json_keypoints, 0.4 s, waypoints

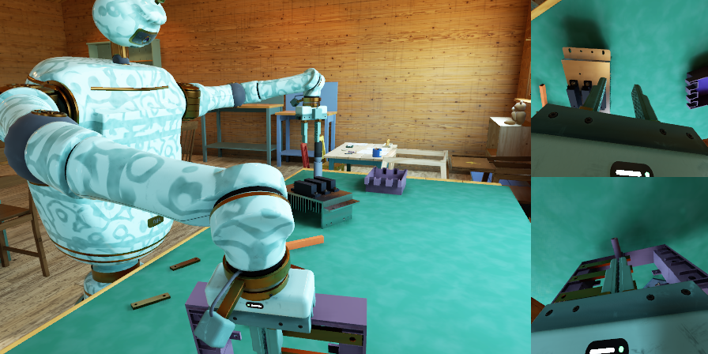R 632 -364 127, -2 24 -97, -99 -17 -2, 3. L 358 639 244, 0 -1 -100, 59 81 -1, 44. Base. Camera 798 -733 445, -40 88 -23, 91 41 -1
{"right": {"points": [633.8, -392.9, 243.2, 642.8, -361.7, 127.1, 620.6, -365.4, 126.5]}, "left": {"points": [357.8, 640.9, 364.4, 376.7, 665.2, 244.0, 338.9, 613.3, 244.7]}, "base": [0.0, 0.0, 0.000]}

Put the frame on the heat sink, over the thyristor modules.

{"right": {"points": [609.8, -366.7, 260.6, 616.1, -315.8, 151.6, 599.0, -325.4, 147.9]}, "left": {"points": [371.0, 551.0, 373.7, 394.1, 567.4, 252.8, 349.0, 521.6, 255.0]}, "base": [0.1, -0.2, 0.000]}
